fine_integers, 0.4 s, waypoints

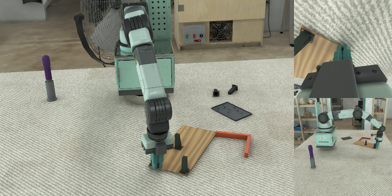R 600 22 24, -16 -4 -99, 29 -96 0, 7. Camera 1819 -7 840, -91 0 -42, 3 100 -4
59981,2237,2446,30769,4540,-2508,657

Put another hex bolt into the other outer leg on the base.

59907,2235,2026,30769,4550,-2510,756
